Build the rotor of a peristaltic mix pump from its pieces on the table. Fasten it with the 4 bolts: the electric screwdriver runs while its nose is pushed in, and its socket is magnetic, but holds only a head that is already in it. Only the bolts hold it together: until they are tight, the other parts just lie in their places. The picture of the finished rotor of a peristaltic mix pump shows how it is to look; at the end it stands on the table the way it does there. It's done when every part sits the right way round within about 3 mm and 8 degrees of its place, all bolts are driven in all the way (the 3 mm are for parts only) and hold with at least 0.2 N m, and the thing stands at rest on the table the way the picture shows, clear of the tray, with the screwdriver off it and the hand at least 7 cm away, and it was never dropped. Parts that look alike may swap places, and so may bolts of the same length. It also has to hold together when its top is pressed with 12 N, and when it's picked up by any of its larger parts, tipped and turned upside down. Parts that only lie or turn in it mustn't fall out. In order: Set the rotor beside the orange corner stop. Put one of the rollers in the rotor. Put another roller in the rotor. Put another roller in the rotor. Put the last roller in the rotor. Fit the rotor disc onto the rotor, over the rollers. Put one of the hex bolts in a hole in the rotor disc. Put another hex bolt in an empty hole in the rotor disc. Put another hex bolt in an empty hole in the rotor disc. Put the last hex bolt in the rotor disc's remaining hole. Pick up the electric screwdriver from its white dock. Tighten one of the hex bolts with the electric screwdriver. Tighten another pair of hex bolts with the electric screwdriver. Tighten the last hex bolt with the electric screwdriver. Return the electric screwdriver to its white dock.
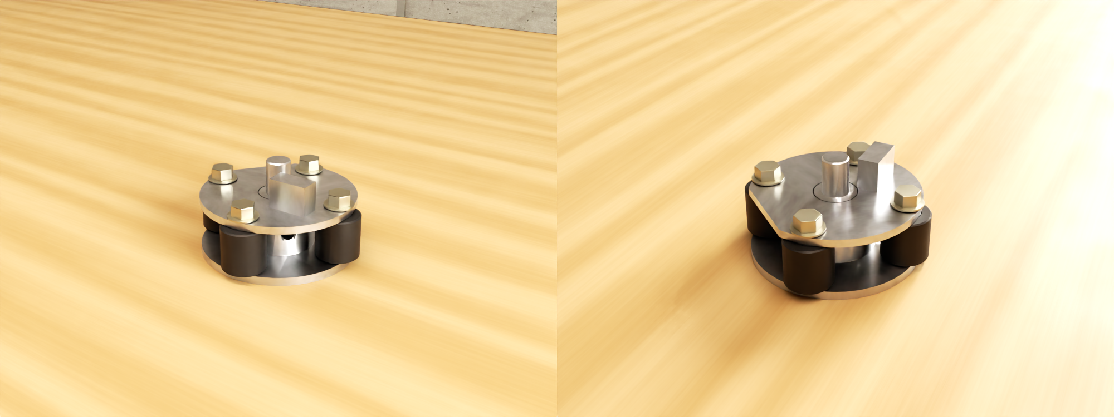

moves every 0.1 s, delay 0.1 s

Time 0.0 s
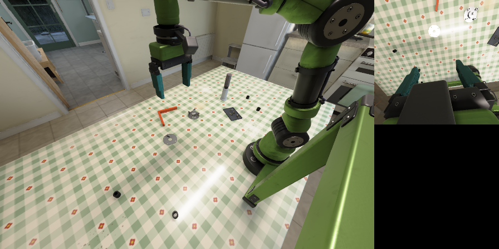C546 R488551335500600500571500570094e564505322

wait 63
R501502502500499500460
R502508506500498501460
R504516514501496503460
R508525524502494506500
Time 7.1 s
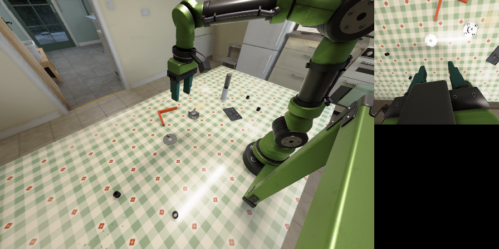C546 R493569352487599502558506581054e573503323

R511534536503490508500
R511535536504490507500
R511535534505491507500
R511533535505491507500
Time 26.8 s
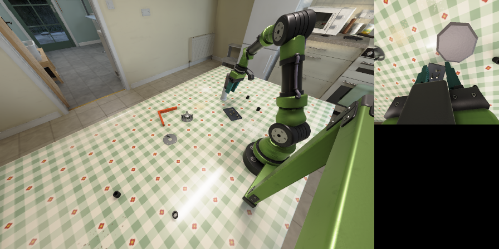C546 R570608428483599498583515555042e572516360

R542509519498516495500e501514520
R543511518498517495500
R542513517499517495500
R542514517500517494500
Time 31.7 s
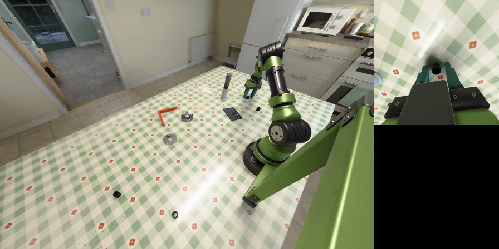C546 R610633446500600500600500504042e580539384

R500500500500500500460
R500500500500500500460
R500500500500500500460
hold
R500500500500500500469
R500500500
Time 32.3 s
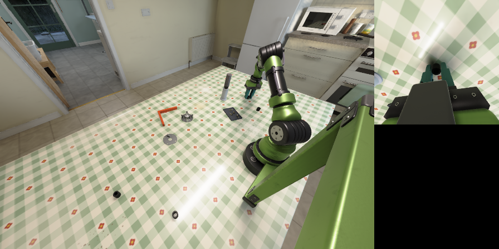C546 R610633446500600500600500504020e580539384

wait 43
R500499500
R500493500
R499486500
R496483498500502499500
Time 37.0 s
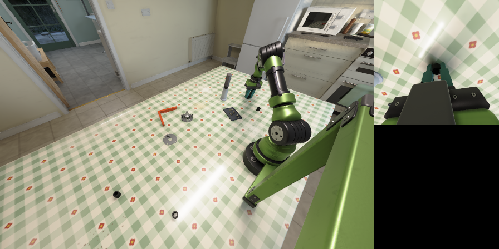C546 R610630446500600500600500503020e579538383

R492484494500504499500
R482487486500507499500e480485487
R472490477500511498500
R465491472500514497500
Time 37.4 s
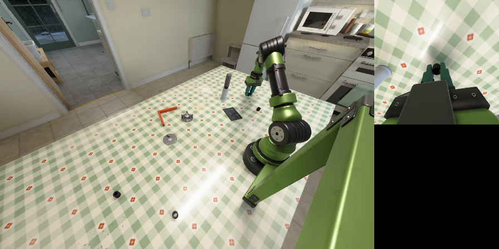C546 R604624442501600501600499495020e572531377

R462491470500516496500
R459491469500517496500
R458490468501518497500
R460489468501518497500
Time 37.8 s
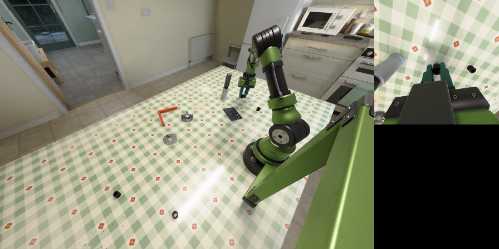C546 R587620428507600501596493471020e558523362

R462490469501517496500
R462493471501517496500e473494466
R462496473502518496500
R461498475502518496500
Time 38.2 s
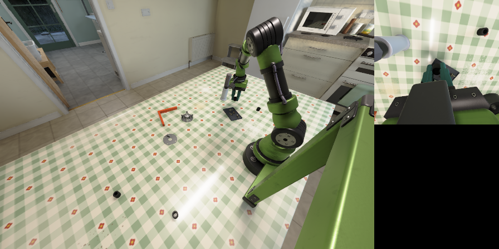C546 R571616415513599501584490447020e547519347

R460499478503518497500
R460499480503518497500
R460498481503518497500
R458498485503517496500
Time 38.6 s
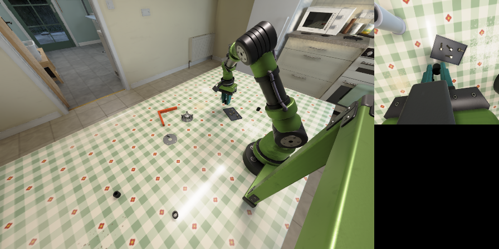C546 R554616405519598501566489426020e538521335

R457499488504517496500
R456500489504518497500
R455501488504518497500e476523481
R453502488505517497500
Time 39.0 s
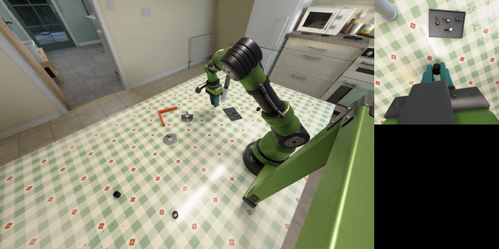C546 R535615399524597501543490410020e527530326

R451503489505516497500
R452503490505516497500
R455504490505515497500
R463505492504512498500
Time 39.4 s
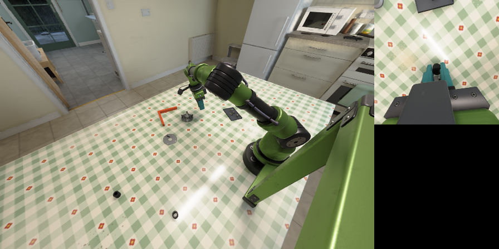C546 R514616393530595502520496402020e519541321

R473506495503509499500
R485510497502506499500
R493516498
R498515499
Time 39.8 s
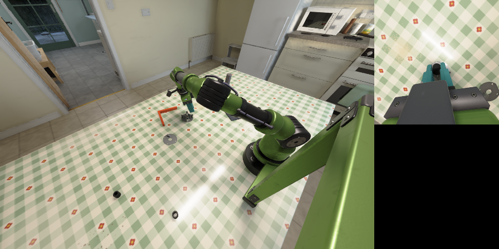C546 R504620391533594502507500400020e515547320

R500510500
hold
hold
R500500501
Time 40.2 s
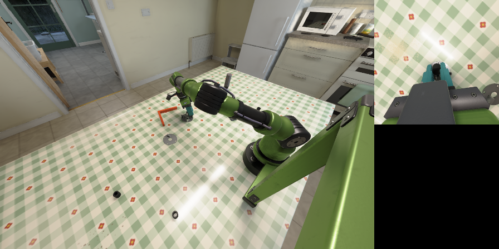C546 R504624391533594502508500400020e515549321

hold
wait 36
R500502499
R500504499500501499500
R500505499
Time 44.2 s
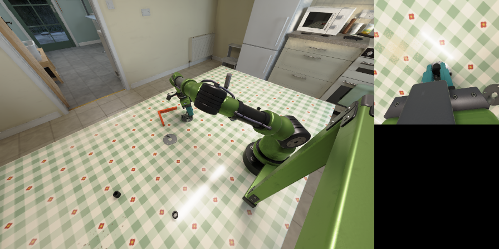C546 R504625391533594502507500400020e515549321

R500504500
R501503500
R501502501
R501501501
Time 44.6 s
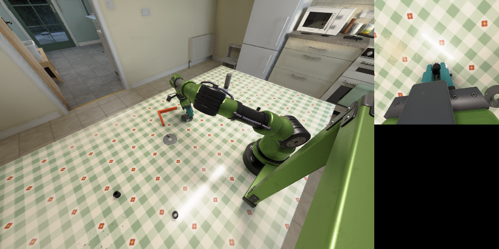C546 R504626391534594502507500400020e514550321

R502500500
R502501500
R502501500
R502501500500500503500
